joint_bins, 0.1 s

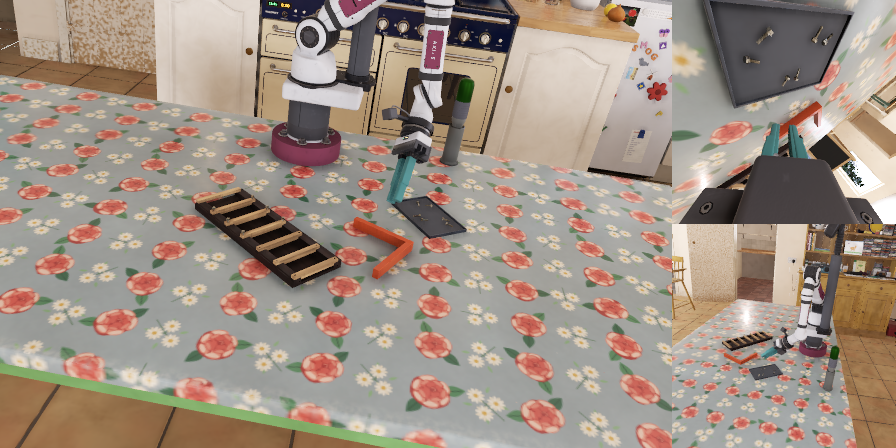R joints -73 43 133 -106 55 29, 254 232 50, 72 -14 -68, 63 53 56, 12. Camera 1395 191 644, -86 -6 -51, -13 98 12

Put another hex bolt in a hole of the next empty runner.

123 127 132 122 126 111 39
